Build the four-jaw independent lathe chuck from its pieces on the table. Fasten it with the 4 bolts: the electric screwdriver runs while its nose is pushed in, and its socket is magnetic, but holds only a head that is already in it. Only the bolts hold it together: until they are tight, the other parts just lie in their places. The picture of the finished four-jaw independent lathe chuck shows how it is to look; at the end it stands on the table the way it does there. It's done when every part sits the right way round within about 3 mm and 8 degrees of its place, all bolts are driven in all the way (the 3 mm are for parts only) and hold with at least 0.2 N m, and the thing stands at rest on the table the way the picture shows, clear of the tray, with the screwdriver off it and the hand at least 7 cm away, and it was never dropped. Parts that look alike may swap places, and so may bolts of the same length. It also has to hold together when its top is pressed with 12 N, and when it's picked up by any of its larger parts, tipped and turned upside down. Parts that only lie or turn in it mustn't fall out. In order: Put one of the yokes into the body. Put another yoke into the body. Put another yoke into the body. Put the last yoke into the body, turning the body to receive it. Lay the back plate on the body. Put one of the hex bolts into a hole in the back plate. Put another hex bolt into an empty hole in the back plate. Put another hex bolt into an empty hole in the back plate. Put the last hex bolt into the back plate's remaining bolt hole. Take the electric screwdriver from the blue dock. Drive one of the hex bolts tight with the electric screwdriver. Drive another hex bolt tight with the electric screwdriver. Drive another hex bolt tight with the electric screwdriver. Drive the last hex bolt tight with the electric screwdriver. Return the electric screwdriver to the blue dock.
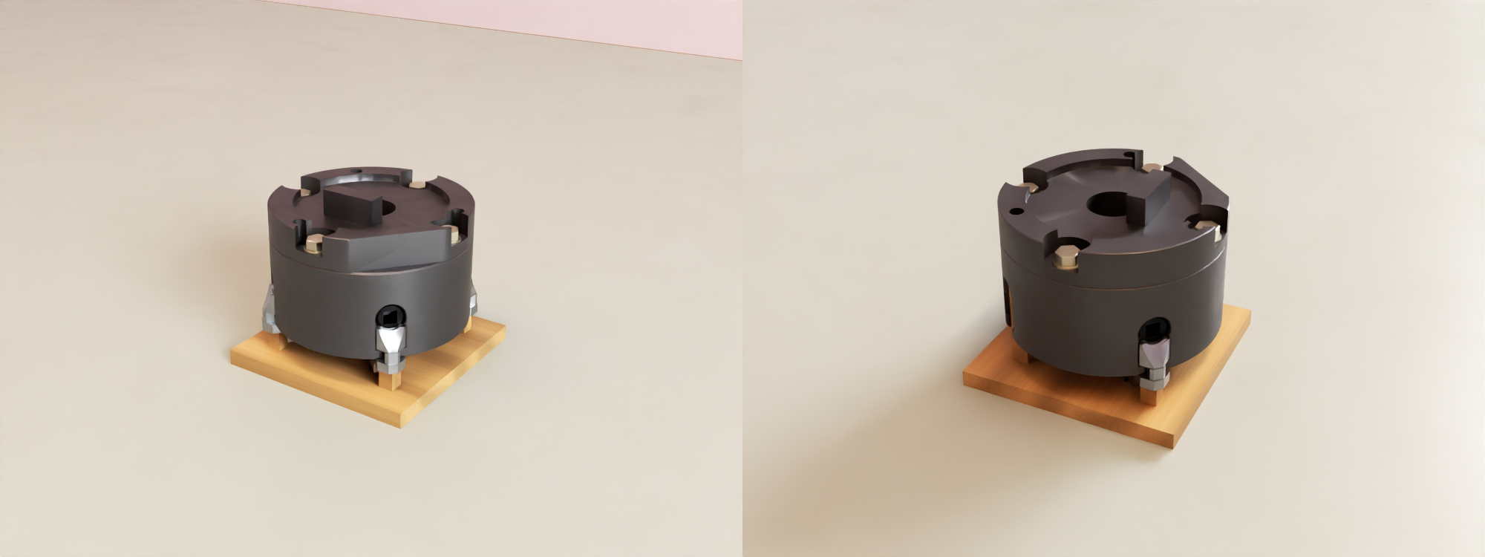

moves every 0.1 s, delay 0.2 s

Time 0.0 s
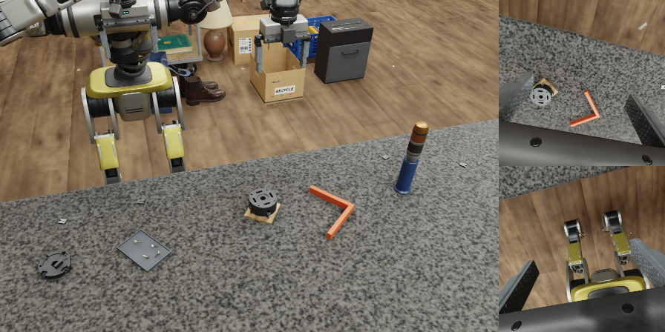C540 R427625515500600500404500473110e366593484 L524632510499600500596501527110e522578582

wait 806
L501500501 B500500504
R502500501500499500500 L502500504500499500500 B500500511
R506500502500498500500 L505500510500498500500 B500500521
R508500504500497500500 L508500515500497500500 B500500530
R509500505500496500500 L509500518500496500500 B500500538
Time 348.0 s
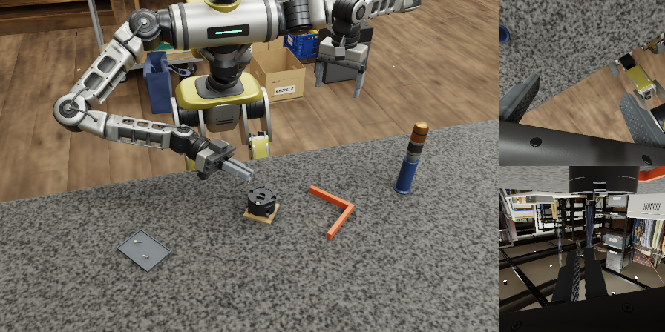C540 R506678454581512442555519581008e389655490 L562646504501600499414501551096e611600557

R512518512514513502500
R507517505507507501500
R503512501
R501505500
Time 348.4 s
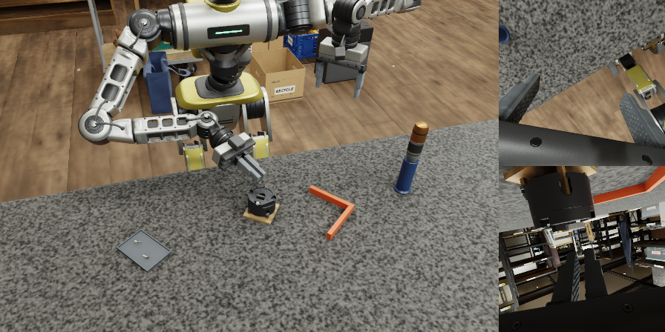C540 R513686460566529431572501569008e404666488 L562646504501600499414501551096e611600557

hold
hold
hold
hold
hold
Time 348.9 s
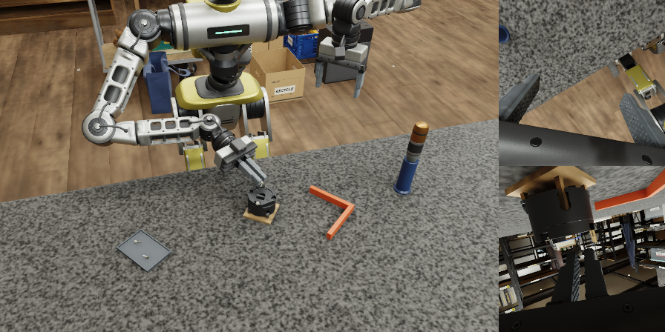C540 R513687460566529431572500569008e405666488 L562646504501600499414501551096e611600557

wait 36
R504500496
R510501490
R517501484
R520501480
R515505483501500500500
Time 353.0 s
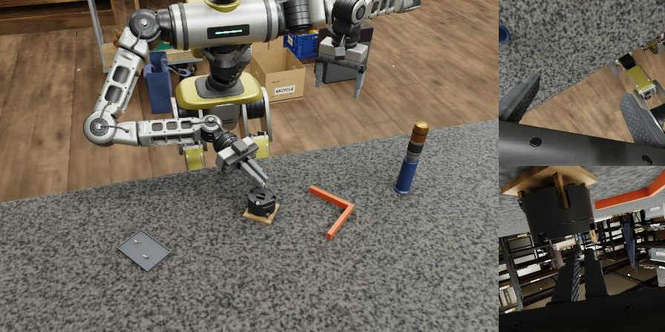C540 R516688457566529431572500569008e408667487 L562646504501600499414501551096e611600557

R506510491
R501510497
R500506500
R500503501
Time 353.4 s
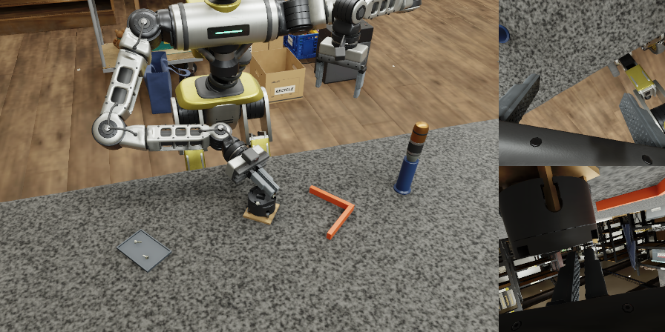C540 R521690451566529431572500569008e412667486 L562646504501600499414501551096e611600557

R499502501
hold
R500503500
R500503499
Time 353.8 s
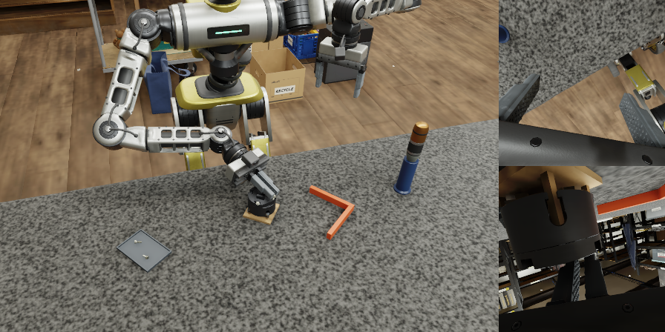C540 R521691451566529431572500569008e412667486 L562646504501600499414501551096e611600557

R501503499
R501503498500500500500
R501502498499500500500
R500499499496500497500
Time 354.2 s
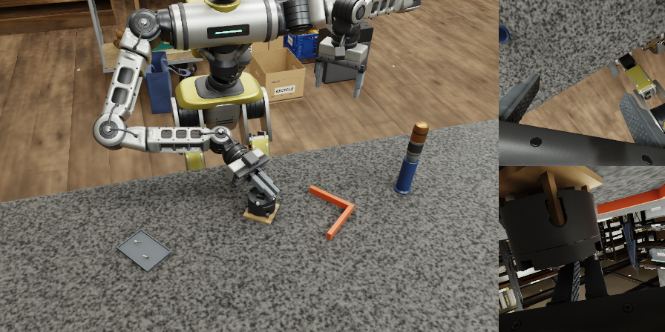C540 R521692451566529431572500569008e412668486 L562646504501600499414501551096e611600557

R499499500493501494500
R498500501492501492500
R497500502492500491500
R498501502494499494500
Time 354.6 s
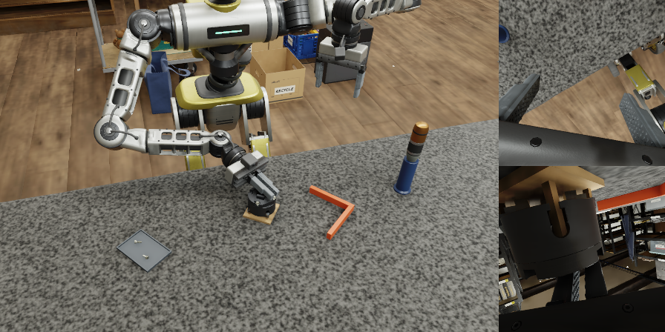C540 R521692451567520429573500569008e412670488 L562646504501600499414501551096e611600557

R498501501497500498500
hold
R499500500
hold
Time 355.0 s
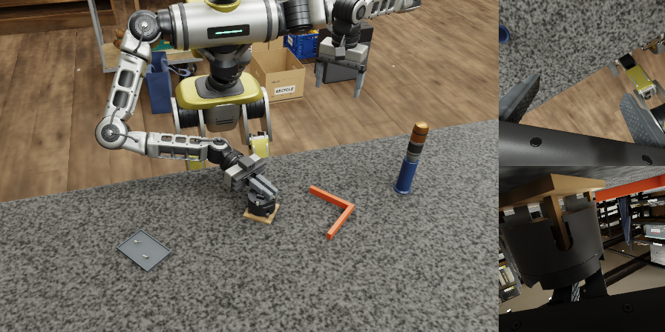C540 R520692452569510428572500569008e411673492 L562646504501600499414501551096e611600557

R499500500500500500515
R499500500500500500503
hold
R498495498
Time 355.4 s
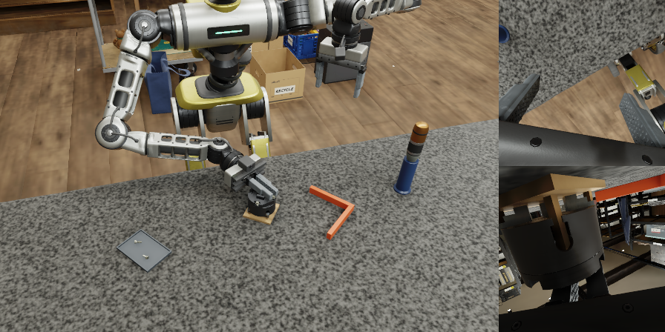C540 R521692452569510428572500569022e411673493 L562646504501600499414501551096e611600557

R499489501
R493488508
R485492516
R484496517
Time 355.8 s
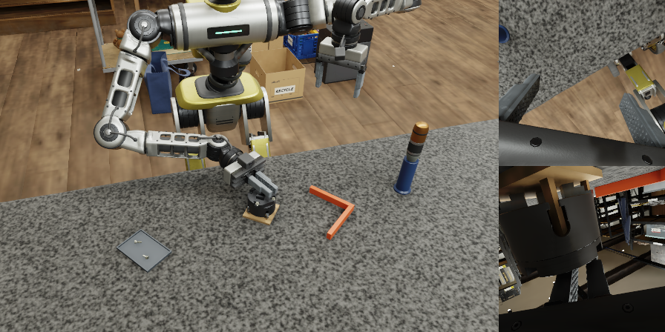C540 R519688453569510428572500569011e409672492 L562646504501600499414501551096e611600557

R489498512500500500513
R495499507
hold
hold
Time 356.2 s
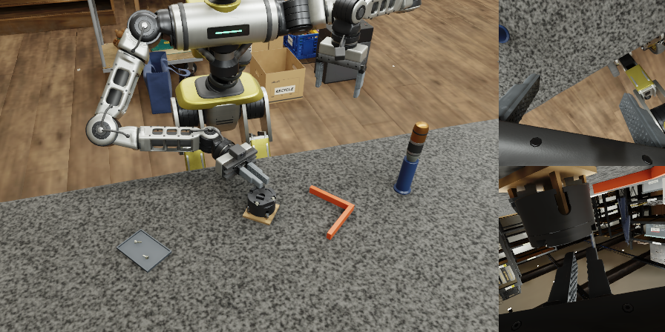C540 R514687458569510428572500569024e405672494 L562646504501600499414501551096e611600557

hold
hold
hold
hold
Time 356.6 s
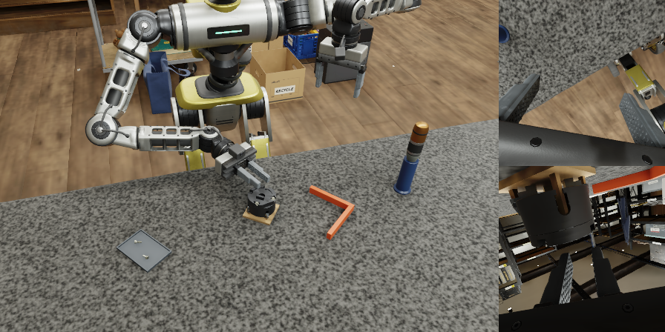C540 R514687458569510428572500569024e404672495 L562646504501600499414501551096e611600557

hold
hold
hold
hold
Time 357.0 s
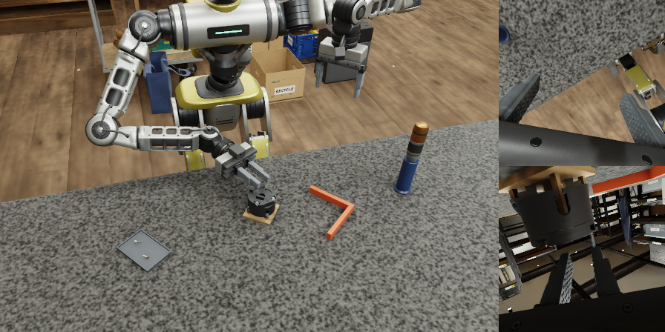C540 R514687458569510428572500569024e404672495 L562646504501600499414501551096e611600557

hold
hold
hold
hold
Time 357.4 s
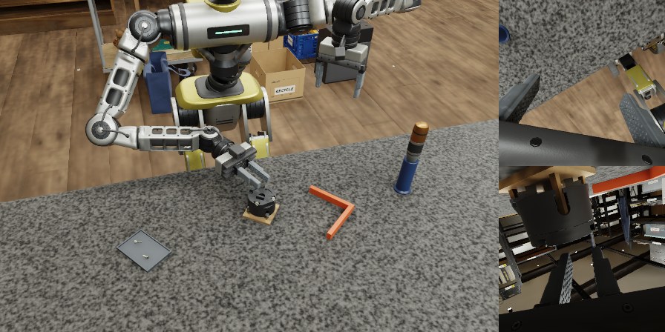C540 R514687458569510428572500569024e404672495 L562646504501600499414501551096e611600557

hold
hold
hold
hold
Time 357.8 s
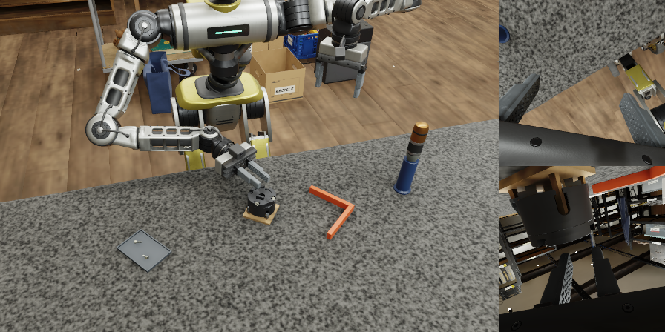C540 R514687458569510428572500569024e404672495 L562646504501600499414501551096e611600557

hold
hold
hold
hold
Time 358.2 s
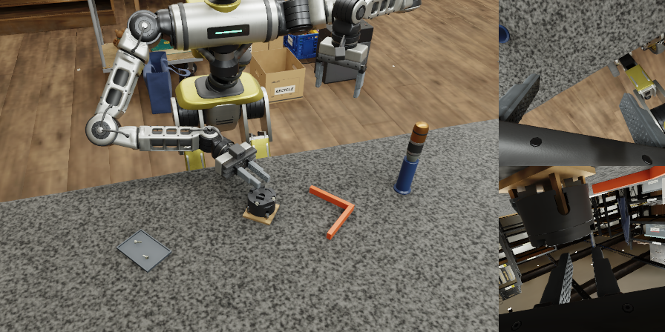C540 R514687458569510428572500569024e404672495 L562646504501600499414501551096e611600557

hold
hold
hold
hold
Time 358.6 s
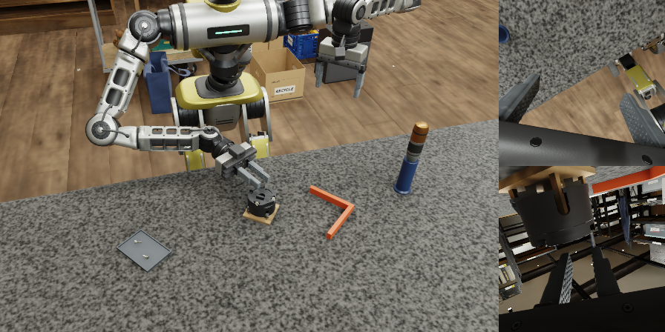C540 R514687458569510428572500569024e404672495 L562646504501600499414501551096e611600557

hold
hold
hold
hold
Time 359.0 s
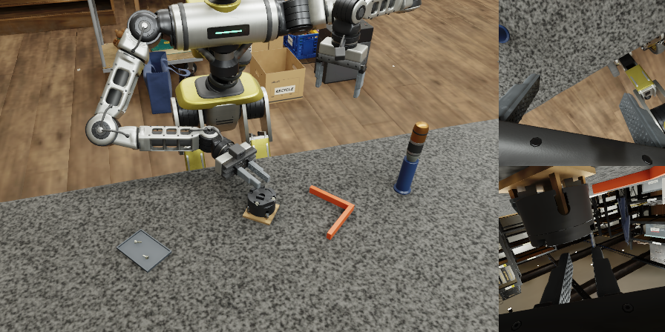C540 R514687458569510428572500569024e404672495 L562646504501600499414501551096e611600557

hold
hold
hold
hold
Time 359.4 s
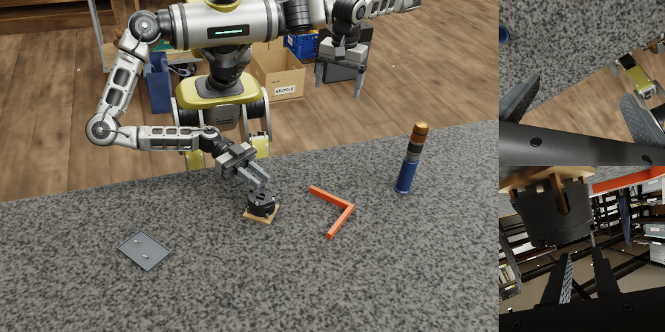C540 R514687458569510428572500569024e404672495 L562646504501600499414501551096e611600557

hold
hold
hold
hold
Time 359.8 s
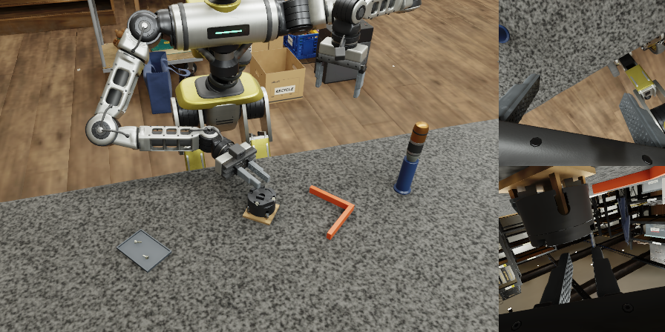C540 R514687458569510428572500569024e404672495 L562646504501600499414501551096e611600557

hold
hold
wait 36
R499495499500499500500
R498487497499497500500
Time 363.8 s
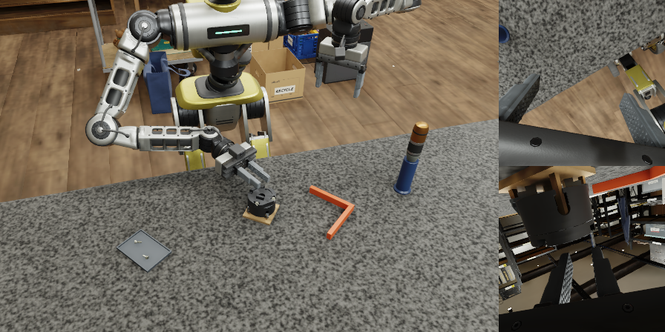C540 R514687458569510428572500569024e404672495 L562646504501600499414501551096e611600557

R492483493497490500500
R483486487495481500500
R476492484496475503500
R472497483498473509500
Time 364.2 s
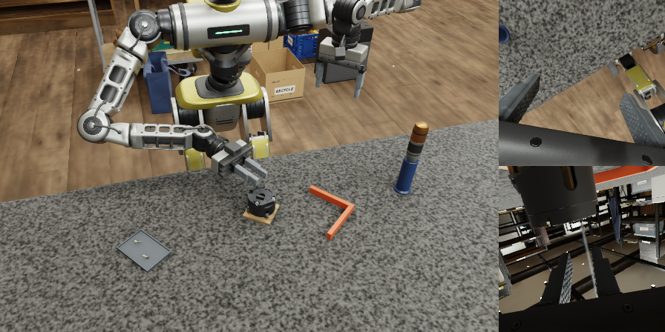C540 R512682457576508435565502576024e400668493 L562646504501600499414501551096e611600557

R469500482501475515500
R467503482505478520500
R466504482508483523500e488448484
R465506480509487526500
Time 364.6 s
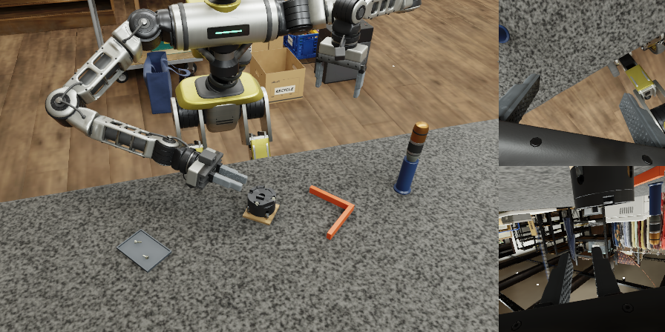C540 R499681449592521467532510594024e384652492 L562646504501600499414501551096e611600557

R463509478510492528500
R462509476511496528500
R463510475511499529500
R464511475511502529500
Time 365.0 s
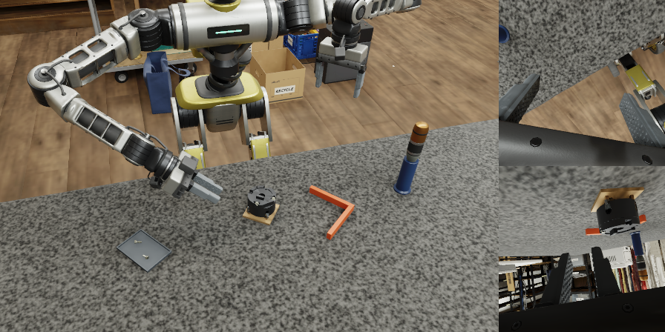C540 R484683440581558487513504599024e381632486 L562646504501600499414501551096e611600557

R465512475510506528500
R467514476509509528500
R468515477509511527500
R469514477509513526500
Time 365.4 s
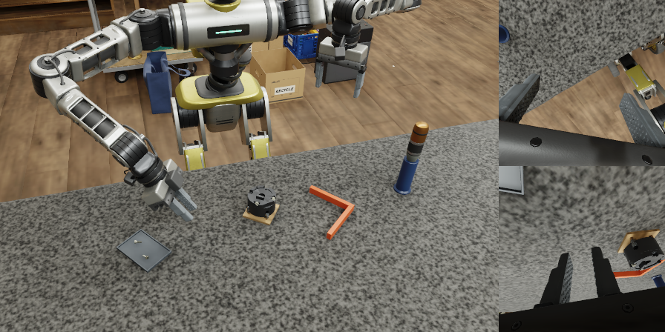C540 R468688429550586495519494598024e387623479 L562646504501600499414501551096e611600557

R469514478508515526500
R470514479507516525500
R472515480506516523500
R475517482505515520500
